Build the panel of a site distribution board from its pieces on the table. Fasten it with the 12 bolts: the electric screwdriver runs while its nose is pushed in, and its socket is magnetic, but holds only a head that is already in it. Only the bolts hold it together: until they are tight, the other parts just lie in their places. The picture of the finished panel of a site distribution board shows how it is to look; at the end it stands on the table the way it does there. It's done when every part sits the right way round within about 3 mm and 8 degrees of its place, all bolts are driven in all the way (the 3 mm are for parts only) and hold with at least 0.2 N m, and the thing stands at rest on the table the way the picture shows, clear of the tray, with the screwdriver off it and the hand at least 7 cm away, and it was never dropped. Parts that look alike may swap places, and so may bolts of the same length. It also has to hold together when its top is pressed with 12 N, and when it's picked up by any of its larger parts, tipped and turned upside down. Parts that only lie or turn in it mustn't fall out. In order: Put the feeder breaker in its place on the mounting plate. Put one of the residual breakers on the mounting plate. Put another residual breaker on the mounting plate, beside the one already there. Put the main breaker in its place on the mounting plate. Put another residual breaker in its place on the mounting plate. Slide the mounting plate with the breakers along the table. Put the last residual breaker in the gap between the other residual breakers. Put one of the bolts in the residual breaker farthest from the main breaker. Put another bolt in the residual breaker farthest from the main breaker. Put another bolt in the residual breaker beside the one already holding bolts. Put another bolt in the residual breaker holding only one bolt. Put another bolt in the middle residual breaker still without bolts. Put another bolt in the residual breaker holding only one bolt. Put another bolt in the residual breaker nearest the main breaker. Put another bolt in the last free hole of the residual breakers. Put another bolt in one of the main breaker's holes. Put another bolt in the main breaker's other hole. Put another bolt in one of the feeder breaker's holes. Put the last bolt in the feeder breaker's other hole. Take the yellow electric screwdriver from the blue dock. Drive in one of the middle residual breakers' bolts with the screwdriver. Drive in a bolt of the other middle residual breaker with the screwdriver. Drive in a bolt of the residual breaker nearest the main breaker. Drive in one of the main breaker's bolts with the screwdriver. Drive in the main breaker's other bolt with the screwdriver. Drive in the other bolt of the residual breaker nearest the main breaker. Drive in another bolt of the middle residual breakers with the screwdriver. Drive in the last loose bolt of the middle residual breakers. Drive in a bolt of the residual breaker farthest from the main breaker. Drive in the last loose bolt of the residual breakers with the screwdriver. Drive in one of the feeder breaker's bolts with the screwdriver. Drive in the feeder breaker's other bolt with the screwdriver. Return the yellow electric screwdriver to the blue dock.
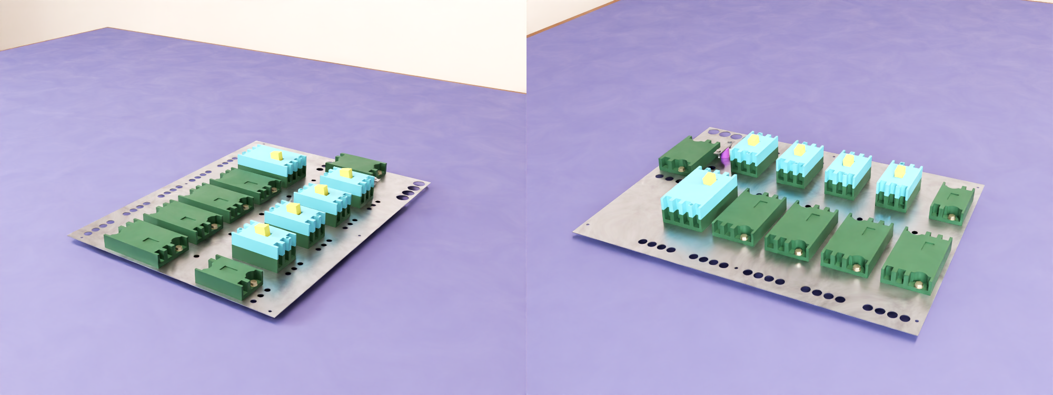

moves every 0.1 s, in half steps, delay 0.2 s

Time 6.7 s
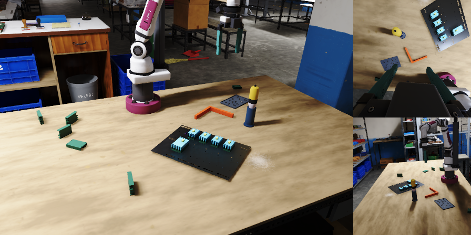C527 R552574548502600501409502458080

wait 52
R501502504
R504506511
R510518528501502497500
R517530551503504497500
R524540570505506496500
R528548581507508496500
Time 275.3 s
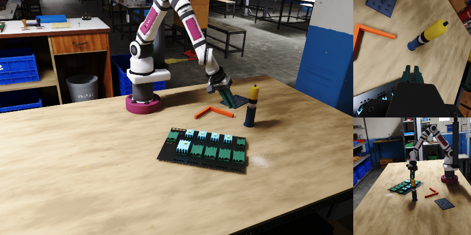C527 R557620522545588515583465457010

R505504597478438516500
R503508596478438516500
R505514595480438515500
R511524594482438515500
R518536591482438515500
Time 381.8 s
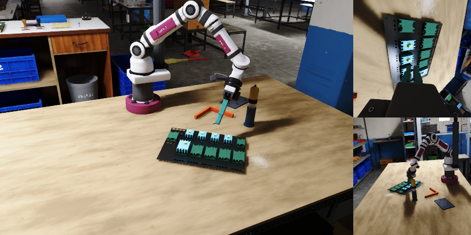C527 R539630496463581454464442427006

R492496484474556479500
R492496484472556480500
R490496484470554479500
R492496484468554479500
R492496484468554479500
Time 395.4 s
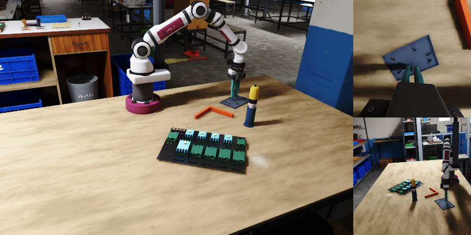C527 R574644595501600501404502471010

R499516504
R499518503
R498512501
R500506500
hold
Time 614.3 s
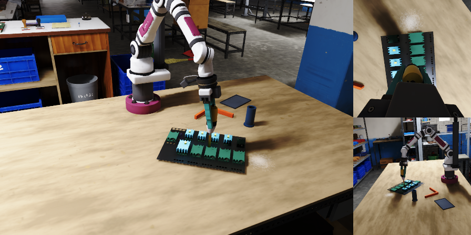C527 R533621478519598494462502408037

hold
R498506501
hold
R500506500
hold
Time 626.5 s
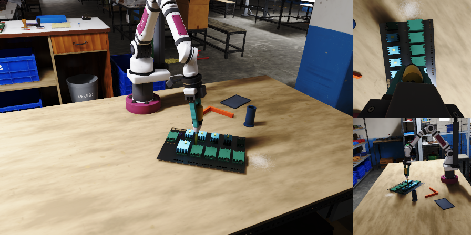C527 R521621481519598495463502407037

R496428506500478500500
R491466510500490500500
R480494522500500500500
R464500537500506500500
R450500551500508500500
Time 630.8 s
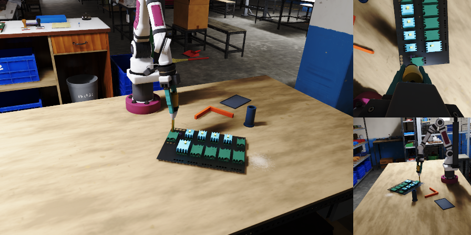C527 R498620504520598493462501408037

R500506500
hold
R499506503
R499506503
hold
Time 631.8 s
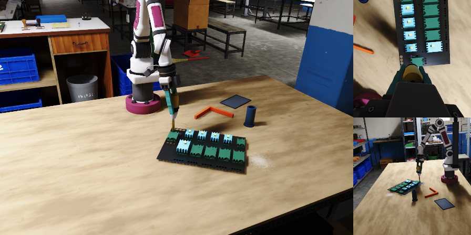C527 R498621504520598494462502408037

hold
hold
hold
R501506502
hold
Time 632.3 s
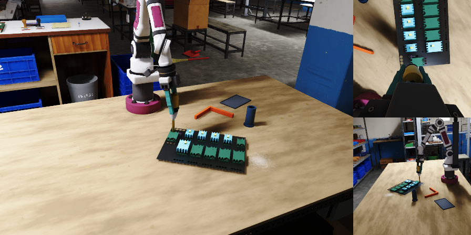C527 R498621504520598494462502408037

R499506503
hold
hold
R498508501
hold
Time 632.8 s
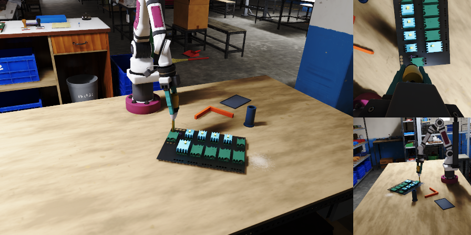C527 R498621504520598493462501408037

hold
hold
hold
hold
R499508503
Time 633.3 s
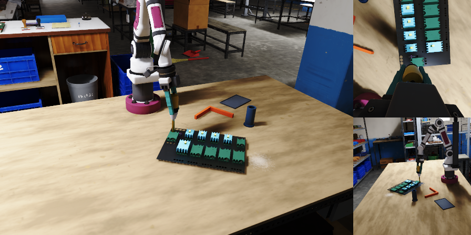C527 R498621504520598493462502408037

hold
hold
hold
hold
hold
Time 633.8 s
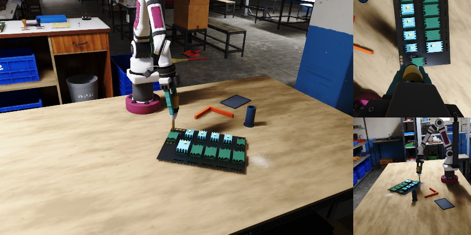C527 R498621504520598493462502408037

hold
hold
hold
hold
R498502501
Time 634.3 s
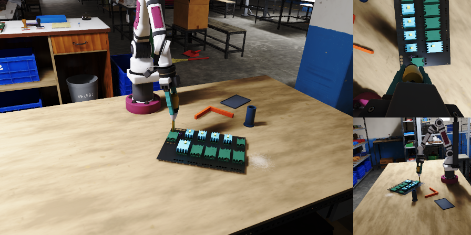C527 R498621504520598493462502407037

R499468503501488502500
R499426503501474502500
R500434494500480500500
R501474483500494500500
R500500464500508500500
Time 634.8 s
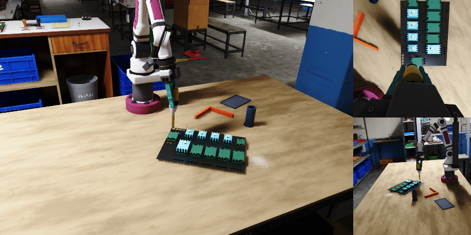C527 R498611504520598496473502404037

R501508447500516500500
R501510447500516500500
R500512456498512501500
R501510472498508501500
R500506487
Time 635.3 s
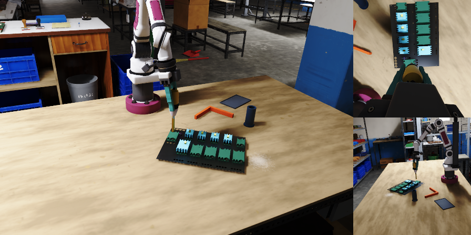C527 R498613492519598495464502407037

hold
hold
hold
hold
hold
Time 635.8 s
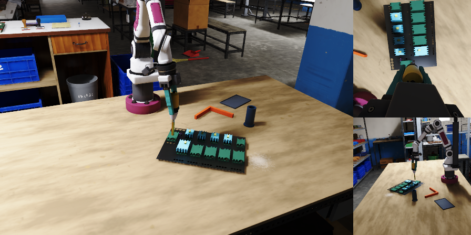C527 R498614490519598494462502408037

hold
hold
hold
hold
hold
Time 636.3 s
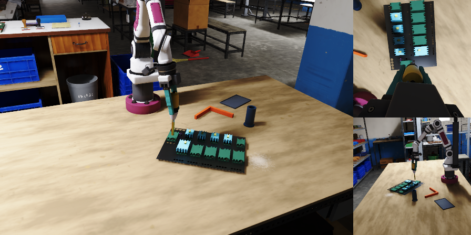C527 R498614490519598494462502408037

hold
hold
R500500500
R500504500
R498508501
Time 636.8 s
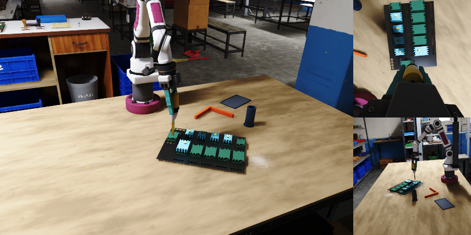C527 R498614490519598494462502408037

R498510501
R500510500
R500508500
R500508500
R500510500
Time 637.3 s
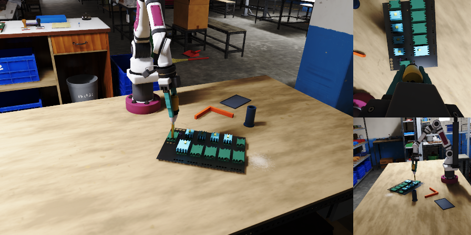C527 R498617490519598494462502408037

R500510500
R500508500
R500506500
R500508500
hold
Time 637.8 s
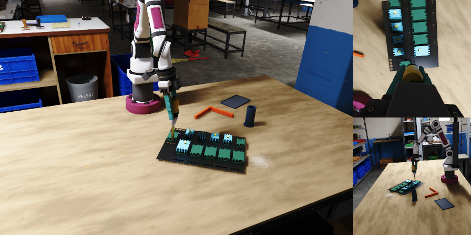C527 R498619490519598494462502408037

hold
R500504500
R500506500
hold
hold
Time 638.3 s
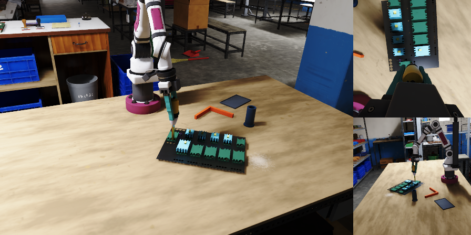C527 R499620490519598494462502408037

R498506501
hold
hold
R500506500
hold
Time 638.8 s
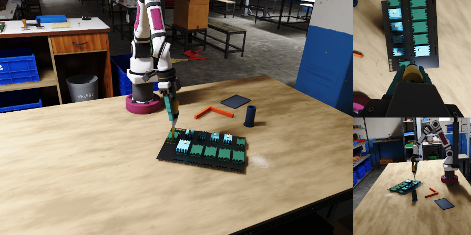C527 R499620491520598494462502408037

hold
R500506500
hold
hold
R501506502
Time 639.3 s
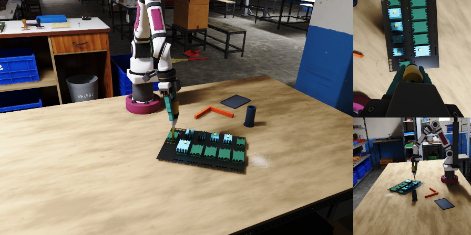C527 R499621490519598494462502408037

R500506500
hold
R500506500
hold
hold
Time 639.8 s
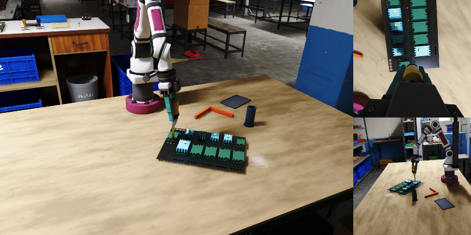C527 R499621491520598494462502408037

hold
R500506500
hold
hold
R500506500
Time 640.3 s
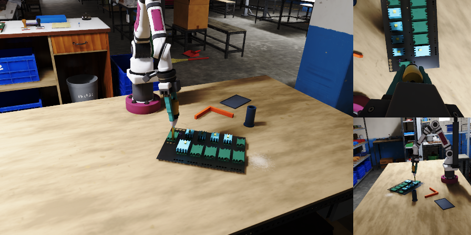C527 R499621491519598494462502408037

hold
hold
hold
hold
R499508503
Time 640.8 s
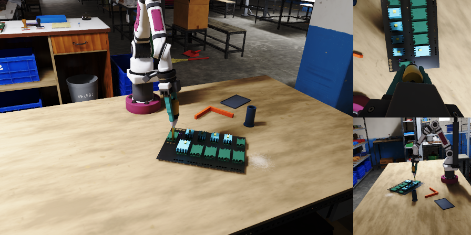C527 R499621490519598494462502408037

hold
hold
hold
hold
hold
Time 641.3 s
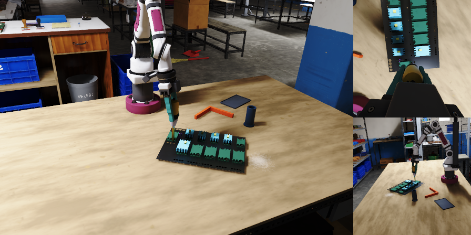C527 R499621491520598494462502407037

hold
hold
hold
hold
hold
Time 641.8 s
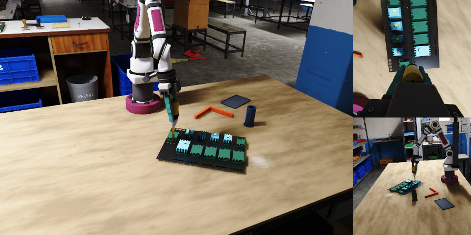C527 R499622491520598494462502408037

hold
R500480500501492502500
R501434502501478502500
R503422497500476500500
R508452491
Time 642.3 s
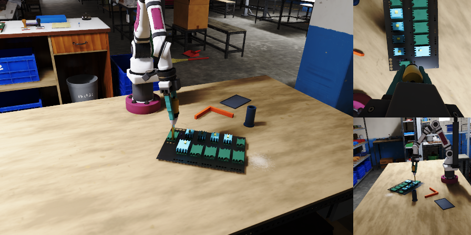C527 R499615491519598495469502405037

R520478478500498500500
R537482460500504500500
R551482445500508500500
R562488433499510498500
R565502430497512499500
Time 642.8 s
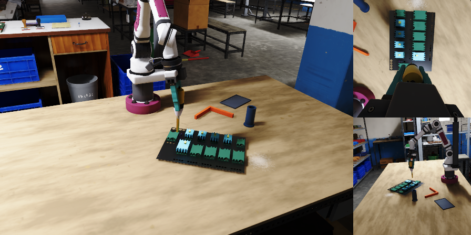C527 R506607483519598497471503404037

R564518432497512499500
R553526444497510497500
R537528460497508497500
R523522475
R511512488
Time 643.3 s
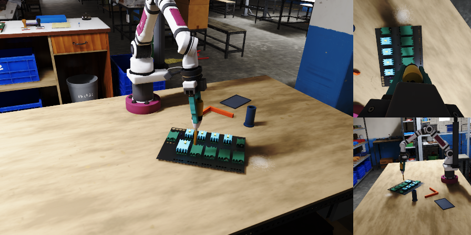C527 R521612467519598495463502407037

R503504495
hold
hold
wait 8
R500502500
R497506499
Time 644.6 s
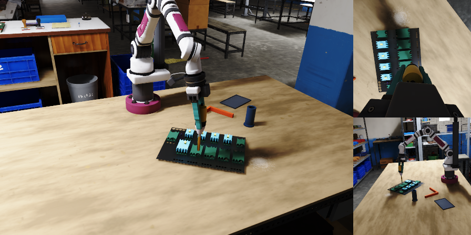C527 R522614466519598494462502407037

R497508499
R500510500
R500510500
R500510500
R500510500
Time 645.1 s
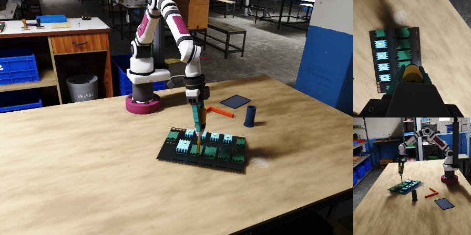C527 R522617465519598494462502407037

R500508500
R500508500
R500508500
R500508500
R500508500
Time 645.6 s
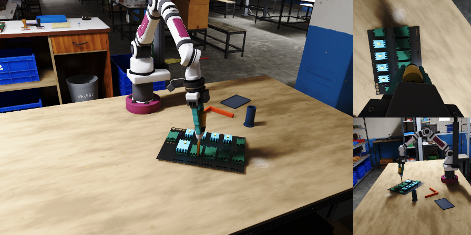C527 R522619465519598494462502407037

hold
R501506502
hold
R502508499
R500508500
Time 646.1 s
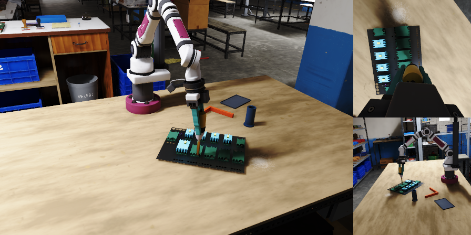C527 R522620465519598494462502407037

R500506500
hold
R500506500
hold
R500506500
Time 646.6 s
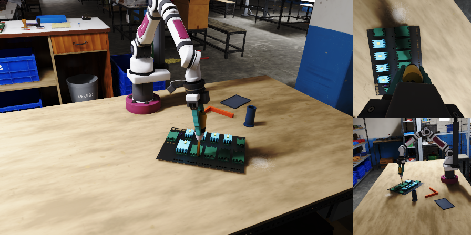C527 R522620465519598494462502407037

hold
R500506500
hold
R500508500
hold
